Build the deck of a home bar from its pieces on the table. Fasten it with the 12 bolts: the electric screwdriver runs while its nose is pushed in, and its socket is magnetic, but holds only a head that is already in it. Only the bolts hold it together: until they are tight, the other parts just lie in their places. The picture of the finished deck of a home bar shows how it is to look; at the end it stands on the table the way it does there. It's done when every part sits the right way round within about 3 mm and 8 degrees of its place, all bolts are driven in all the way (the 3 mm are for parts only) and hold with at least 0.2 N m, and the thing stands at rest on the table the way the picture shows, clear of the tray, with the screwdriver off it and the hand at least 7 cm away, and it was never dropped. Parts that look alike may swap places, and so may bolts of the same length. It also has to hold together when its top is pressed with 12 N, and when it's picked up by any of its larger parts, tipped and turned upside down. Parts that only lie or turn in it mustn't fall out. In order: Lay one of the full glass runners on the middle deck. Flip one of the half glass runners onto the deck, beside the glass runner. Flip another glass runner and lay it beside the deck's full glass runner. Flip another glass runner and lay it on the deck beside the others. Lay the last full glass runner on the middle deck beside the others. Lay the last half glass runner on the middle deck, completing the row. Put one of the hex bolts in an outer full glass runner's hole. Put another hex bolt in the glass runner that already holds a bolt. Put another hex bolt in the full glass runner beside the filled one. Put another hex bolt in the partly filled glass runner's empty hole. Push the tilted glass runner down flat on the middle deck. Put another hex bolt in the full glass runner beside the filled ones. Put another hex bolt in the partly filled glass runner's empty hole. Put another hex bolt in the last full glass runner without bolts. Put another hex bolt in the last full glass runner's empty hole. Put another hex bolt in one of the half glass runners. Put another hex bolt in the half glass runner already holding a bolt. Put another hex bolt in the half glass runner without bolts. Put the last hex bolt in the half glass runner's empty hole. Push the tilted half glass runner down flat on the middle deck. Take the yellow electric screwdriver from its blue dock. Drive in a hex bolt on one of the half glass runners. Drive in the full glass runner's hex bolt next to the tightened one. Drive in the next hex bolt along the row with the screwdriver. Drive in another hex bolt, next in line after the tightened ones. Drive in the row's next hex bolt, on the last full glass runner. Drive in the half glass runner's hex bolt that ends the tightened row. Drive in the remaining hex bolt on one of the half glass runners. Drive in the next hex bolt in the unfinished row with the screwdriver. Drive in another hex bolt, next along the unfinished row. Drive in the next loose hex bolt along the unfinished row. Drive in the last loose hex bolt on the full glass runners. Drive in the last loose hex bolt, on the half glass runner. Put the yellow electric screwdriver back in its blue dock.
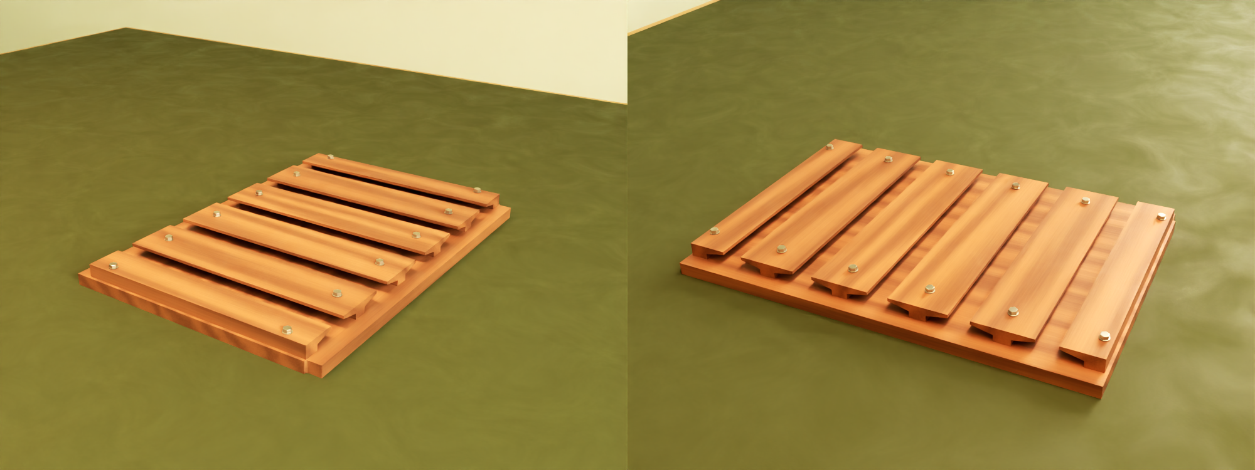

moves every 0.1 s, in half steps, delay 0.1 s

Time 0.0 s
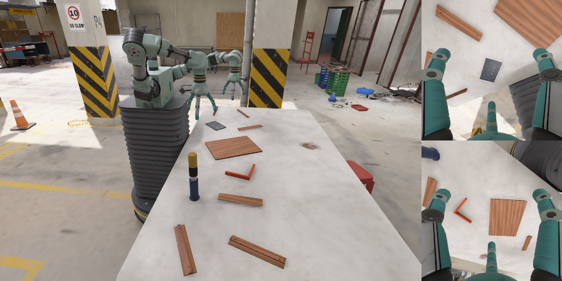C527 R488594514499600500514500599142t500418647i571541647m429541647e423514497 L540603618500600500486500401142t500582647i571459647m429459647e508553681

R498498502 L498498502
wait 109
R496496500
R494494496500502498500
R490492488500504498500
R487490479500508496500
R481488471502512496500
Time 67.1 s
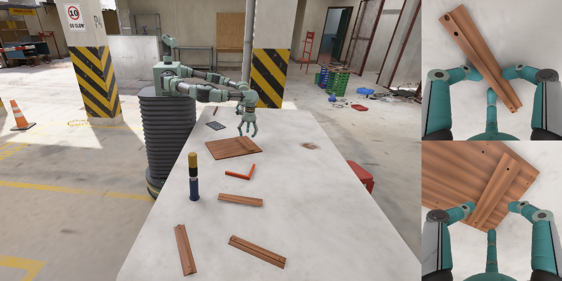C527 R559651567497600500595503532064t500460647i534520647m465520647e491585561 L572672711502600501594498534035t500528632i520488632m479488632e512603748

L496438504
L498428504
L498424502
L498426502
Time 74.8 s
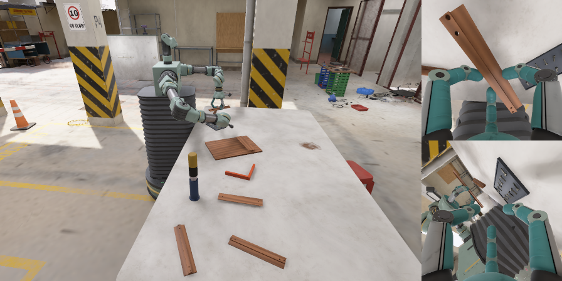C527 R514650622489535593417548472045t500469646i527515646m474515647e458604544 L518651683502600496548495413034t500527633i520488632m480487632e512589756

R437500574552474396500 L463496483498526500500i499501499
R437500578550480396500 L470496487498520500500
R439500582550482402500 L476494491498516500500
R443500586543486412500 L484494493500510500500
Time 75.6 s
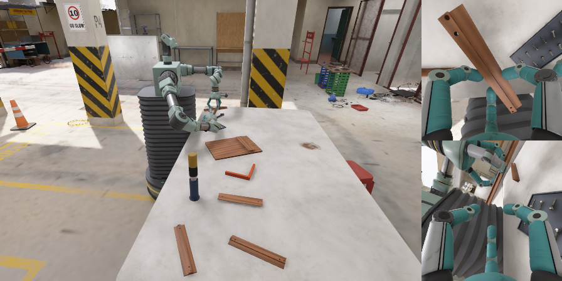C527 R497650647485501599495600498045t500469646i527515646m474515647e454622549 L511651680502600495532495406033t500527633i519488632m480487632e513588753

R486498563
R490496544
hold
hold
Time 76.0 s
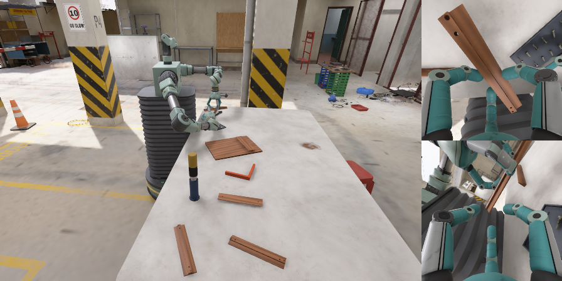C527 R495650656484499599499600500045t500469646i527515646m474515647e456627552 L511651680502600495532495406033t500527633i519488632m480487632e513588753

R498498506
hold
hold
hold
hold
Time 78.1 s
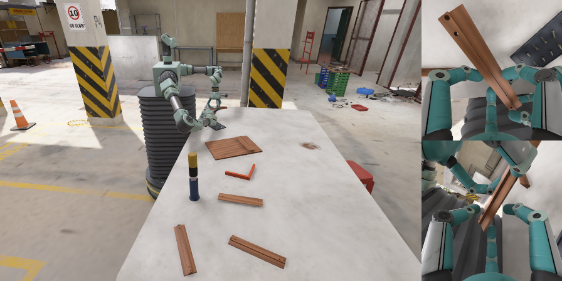C527 R493652672484508598503600492045t500469646i527515646m474515647e462631558 L511651680502600495532495406033t500527633i519488632m480487632e513588752

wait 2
R498498502
Rt500504500i496498500m504498500
R498496502
R498494502t500504500i496498500m504497500
R498492504t500504500i496498500m504497500
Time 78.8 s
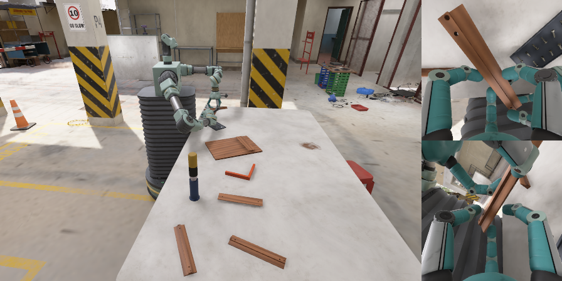C527 R493652672484508598503600492040t500472646i524514646m476514647e462631558 L511651680502600495532495406033t500527633i519488632m480487632e513588752

Rt500504500i496498500m504497500
Rt500504500i496498500m504498500
Rt500502500i497498499m503499499
R498496502t500507497i491495496m509495496
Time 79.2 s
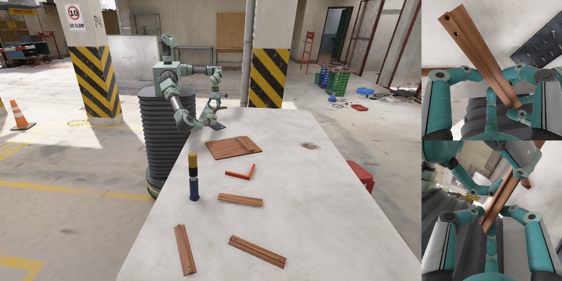C527 R493651672484508598503600492030t500477646i520512646m480511647e462631558 L511651680502600495532495406033t500527633i519488632m480487632e513588752

Rt500512495i485491492m516491492
R500496502t500517492i479488488m521488487
Rt500514493m517490489
Rt500515493i490492494m510491494
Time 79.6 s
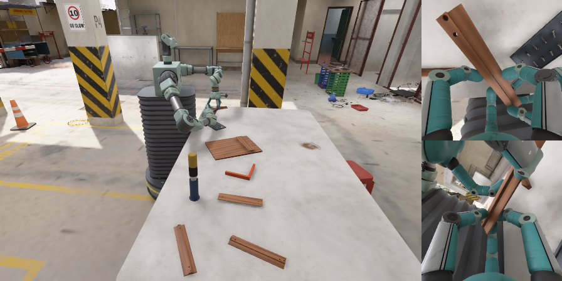C527 R493651672484508598503600492007t500484644i507506641m494506641e462631558 L511651680502600495532495406033t500527633i519487632m480487632e513588752

Ri490492493m510491493
Rm511491492
Ri489491493
Ri490491493m511491492 Li500502500
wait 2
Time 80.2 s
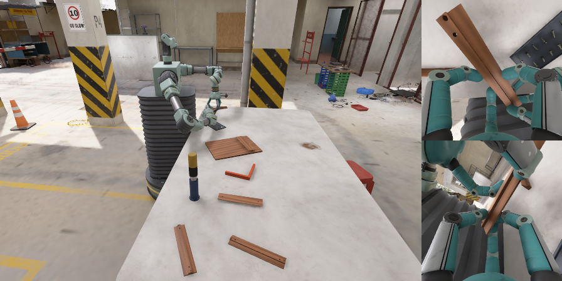C527 R493651672484508598503600492004t500484644i505506641m495506641e462631558 L511651680502600495532495406033t500527633i519487632m480487632e513588753

Lm501502499
Rt500515493i489491493
Li499502499
Ri489491492m512490491
hold
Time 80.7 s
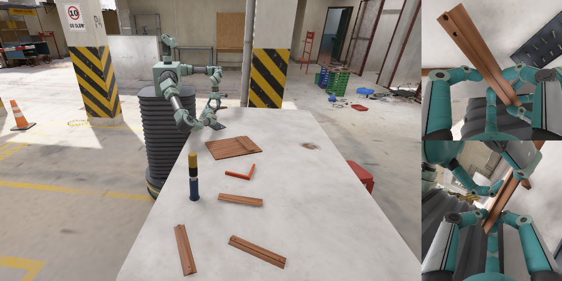C527 R493651672484508598503600492004t500485645i504506641m495506642e462631558 L511651680502600495532495406033t500527633i519487632m480487632e513588753

hold
Lt500498499
Lt500499500i500501500m500501500
Lt500501500i501500500m499500500
Lt500502500i502499500m498499500
Lt500503500i503498500m497498500
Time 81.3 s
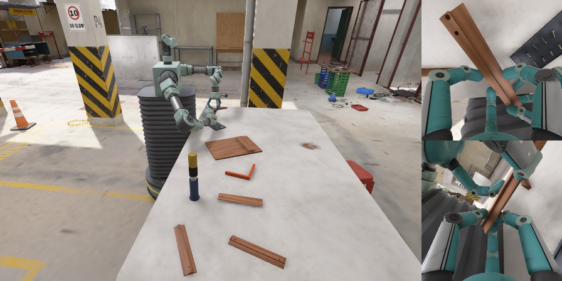C527 R493651672484508598503600492004t500484645i504505641m495505642e462631558 L511651680502600495532495406035t500528633i520487632m480487632e513588753

Lt500504500i504498500m496498500
Lt500502500i504498500m496498500
hold
Li503499500m497499500
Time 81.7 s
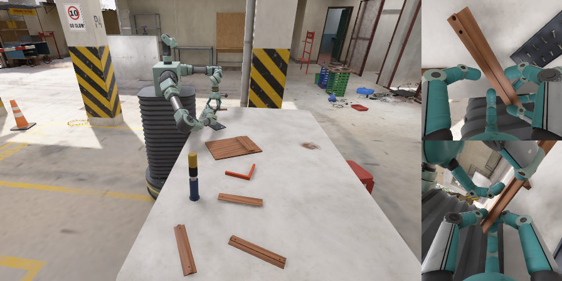C527 R493651672484508598503600492004t500484645i504506641m495505642e463631558 L511651680502600495532495406043t500531633i524485632m476485632e513588753

L498492502
L498488502t500501500i504498502m496499502
L498478504t500502501
L496472508t500502502i503499503m497499503
L495468522t500505506i505498506m495497506
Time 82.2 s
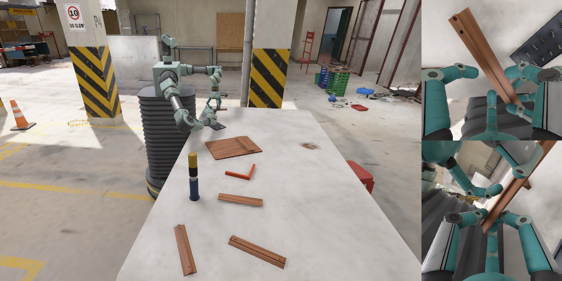C527 R493651672484508598503600492004t500484645i504506641m495505642e463631558 L511650680502600495532495406049t500532633i528483634m472484634e513587753

L490470542502500500500i502499502m498499502
L488472564t500509509i508496510m493495510
L485472581504500500500t500504505i502499504m498499504
L485472589504500502500t500506505i507496507m493496507
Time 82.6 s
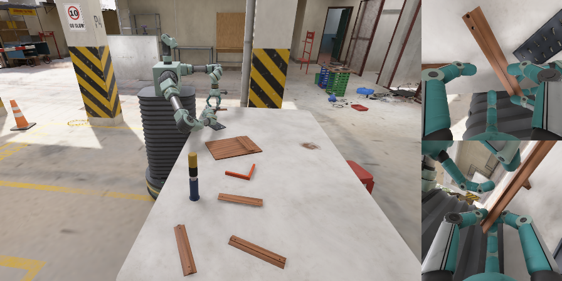C527 R493651672484508598503600492004t500484645i504506641m495505642e463631558 L510645684502600496532495405060t500538640i533481639m467481639e512584757

L485472591504500502500t500501500i499500499m501501499
L482474593504500502500t500506502i506496503m494496503e467484583
L482476595504500502500t500501500i499500500m501500500
L485478585504500502500t500508502i507496502m493496502
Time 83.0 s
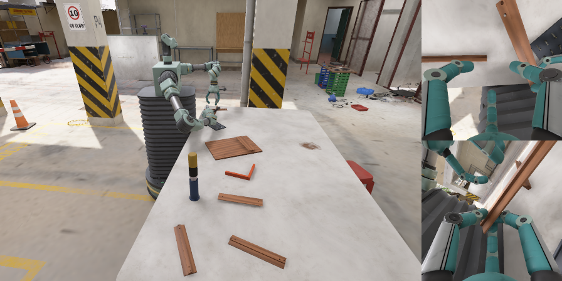C527 R493651672484508598503600492004t500484645i504506641m495505642e463631558 L508641698501600497532497405070t500543645i537478644m463479644e508580769

L489480570504500502500t500513501i511494501m489494501
L492484546
hold
hold
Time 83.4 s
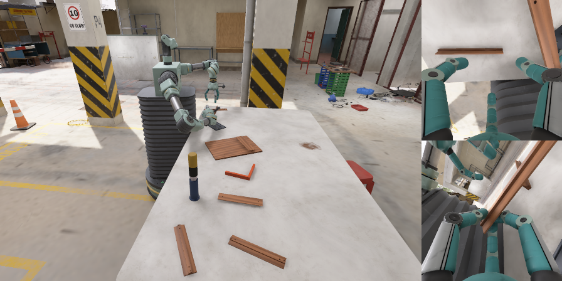C527 R493651672484508598503600492004t500484645i504506641m495505642e463631558 L506639709500600499532499405094t500556646i547473646m453473646e503578780

hold
L498498502
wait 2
Lt500503501i503498501m497498501
Lt500510502i509495502m491495502
Lt500514502i516491501m485491501
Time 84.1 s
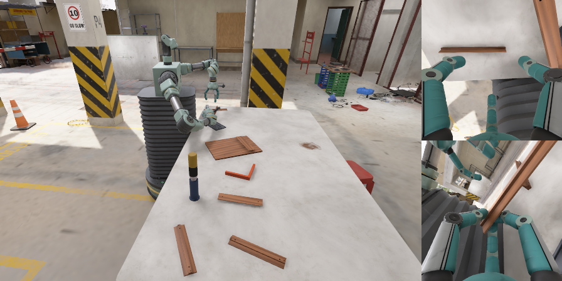C527 R493651672484508598503600492004t500484645i504506641m495505642e463631558 L506638711500600500532500405104t500560647i552470647m448470647e502578781

Lt500517500i517490499m483490499
Lt500511499
Lt500509498
hold
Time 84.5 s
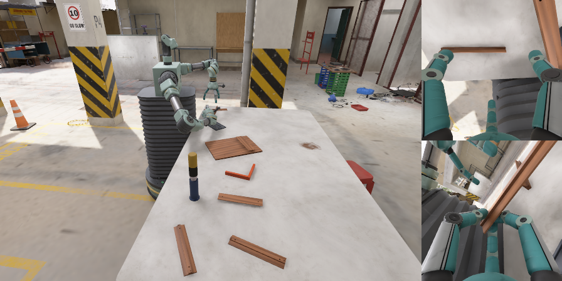C527 R493651672484508598503600492004t500484645i504506641m495505642e463631558 L506638710500600500532500405141t500577648i569460647m431460647e502578781

hold
Li501500500
R498492502498500504500 Lt500488500i493504500m507504500
R500482502497500514500 Lt500487500i489506500m511506500
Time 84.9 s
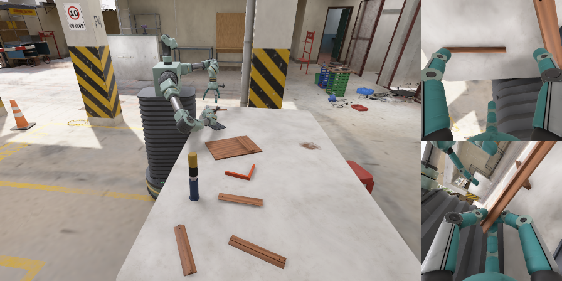C527 R493651672484508598503600492004t500484645i504506641m495505642e463631558 L506638710500600500532500405142t500582646i570459647m430459647e502578781

R502464504493502530500e522470495 Lt500489500i490506500m510506500
R506444506490502550500 Lt500493500i491505500m509506500
R514424509485504571500 Lt500494500i490506500m510506500
R520408511481504591500 Lt500495500i490506500m510506500
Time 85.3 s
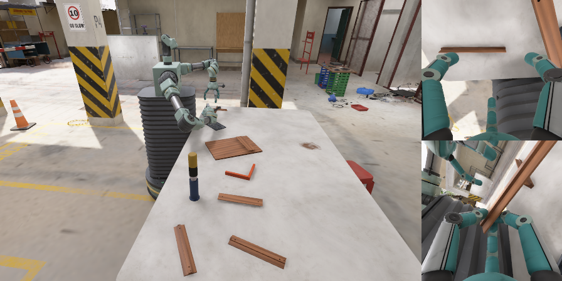C527 R493647673484509598491599490004t500484645i504506641m495505642e465628557 L506638710500600500532500405119t500568647i559466647m442466647e502578781

R530402513474504605500 Lt500495500i491506500m510505500
R536400513470504611500e578404505 Lt500493500i490506500m510505500
R545408516466502615500 Lt500492500i490506500m510506500
R551416516464502615500 Lt500492500i490505500m510506500
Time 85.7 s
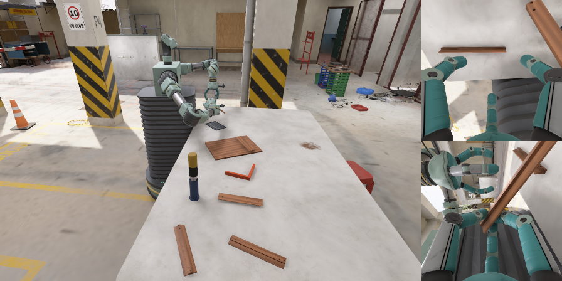C527 R497634674481512597445581479003t500484645i504505641m495505642e474616556 L506638710500600500532500405096t500560647i547473647m454473647e502578781

R557432520462502615500 Lt500492500i490506500m510506500
R561446522462500615500 Lt500491500i489506500m510506500
R565466524460500615500 Lt500492500i495503500m505503500
R569482525460500615500e578448567 Lt500489500i495503500m505503500
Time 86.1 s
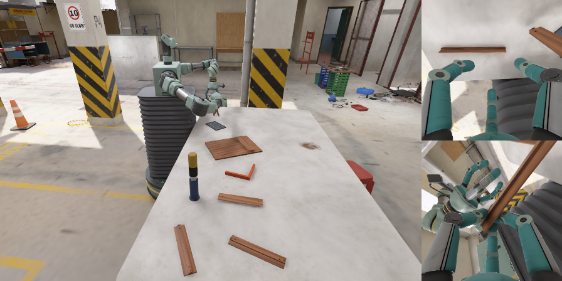C527 R506623677473516595410530469003t500484645i504505641m495505642e486603561 L506638710500600500532500405071t500550647i535480647m466480647e503578781

R569502525460500615500 Lt500488500
R567518525460502615500 Lt500496499i493504498m507504498
R563536524462502615500 Lt500486496i480511492m520511492
R559552524462502613500 Lt500476491i469518484m530518484
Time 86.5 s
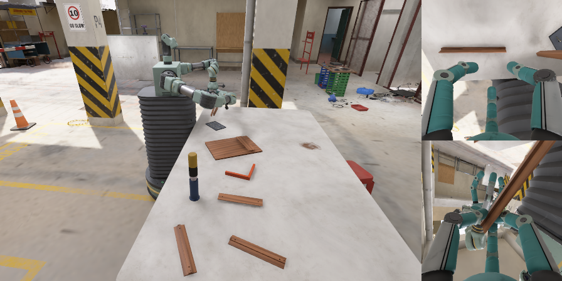C527 R516622680462516591411467469003t500484645i504505641m495505642e498597571 L506638711500600500532500405054t500538647i529483647m471483647e503577781

R553566522462500613500 L498496496t500499501i506497502m494496502
R547580518462500613500e548536600 L500494488
R540584514464500609500 L503492472
R530582511466500599500 L504488454t500504501m491495502
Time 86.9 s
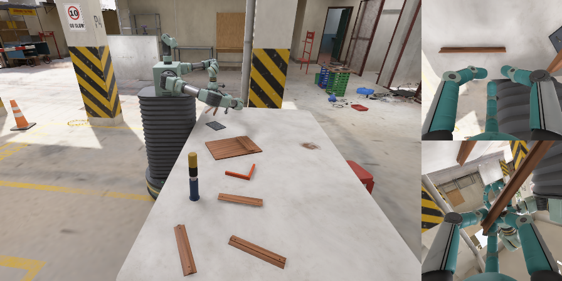C527 R526633684454508588453413483003t500484645i504505641m495505642e507601588 L506638710500600499532500405043t500533646i524486646m476486646e503577779

R520568509473500581500 L506486436
R512554504480500561500 L509484420i501499500
R506534502486500540500 L513482408
L516482403
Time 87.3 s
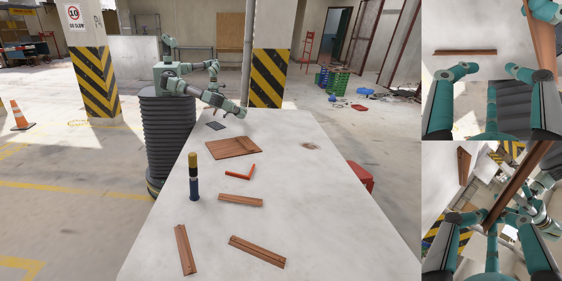C527 R529643685452501588491401496003t500484645i504505641m495505642e509606595 L507637702500600500532500405052t500534646i530483647m471483646e507576772

L516482403
L513482410
L509484426
L504488444
